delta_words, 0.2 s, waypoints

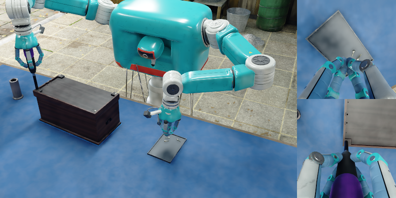R -442 571 1073, 1 100 -1, 32 -1 -95, 22, tips 0 -18 122, 18 0 122, 0 18 123, -18 0 122. L 74 765 910, -4 100 3, -93 -5 37, 0, tips 0 6 124, 6 0 125, 0 -4 125, -5 0 125. Base. Camera 837, 0 56 83, 100 0 0

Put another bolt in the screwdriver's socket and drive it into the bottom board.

R right 10 up 20 tipnear 1 close 14t500525484i467494476m501469477r534494474 L left 20 up 20 tipaway 4 ccw 17 tipleft 2 open 1t500483490i474500482m500525483r525500483 B499500500
